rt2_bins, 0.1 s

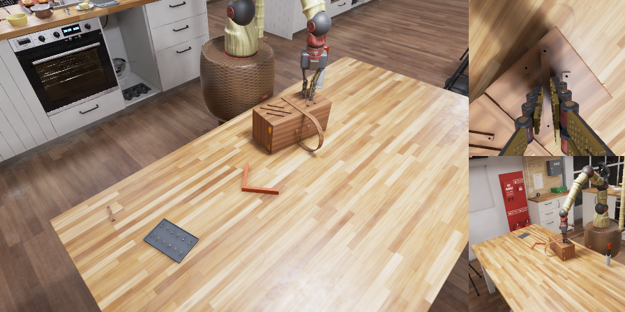R 482 -53 935, -1 0 -100, 77 64 0, 10. Base. Camera 1090 -1007 1587, -55 49 -67, 68 73 -2

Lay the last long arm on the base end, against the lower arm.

0 128 128 128 128 128 128 255 128 128 128
